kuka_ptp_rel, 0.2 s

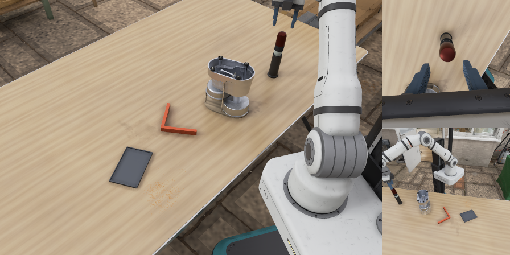R joints 107 44 68 -1 67 18, -141 -637 1011, -4 -2 -100, -83 56 2, 56. Torso joints 505. Base. Camera 508 372 1679, -19 -65 -74, -96 27 1

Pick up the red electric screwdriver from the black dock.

PTP_REL {A1 0.63, A2 2.08, A3 -2.02, A4 0.79, A5 0.89, A6 -3.64}
